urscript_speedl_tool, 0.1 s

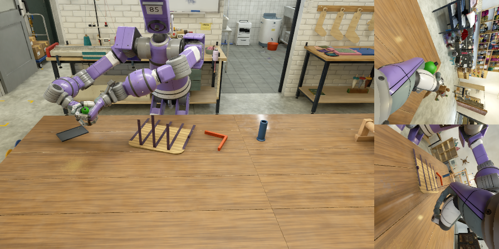R -453 643 1076, 33 84 -43, 90 -14 42, 0, tips 19 39 106, 20 51 108, 7 45 63, -10 43 55. L -473 492 947, -96 -15 -24, -8 -66 75, 0, tips 35 -65 102, 20 -39 66, 5 -38 66, -10 -36 60. Base. Camera 1547, 1 50 86, 100 -2 0

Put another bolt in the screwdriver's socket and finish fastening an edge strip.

speedl(in_tool([0.002, -0.007, 0.004, 0.63, -0.02, 0.13]), a=5) # right
rq_move(255) # right
set_thumb([0.000, 0.000, 0.000]) # right
set_index([0.000, 0.000, 0.000]) # right
set_middle([0.000, 0.000, 0.000]) # right
set_ring([0.000, 0.000, 0.000]) # right
speedl(in_tool([0.004, -0.001, 0.001, 0.00, 0.00, 0.00]), a=5) # left
rq_move(255) # left
set_thumb([0.000, 0.000, 0.000]) # left
set_index([0.000, 0.000, 0.000]) # left
set_middle([0.000, 0.000, 0.000]) # left
set_ring([0.000, 0.000, 0.000]) # left
set_base([0.000, 0.000, 0.00])
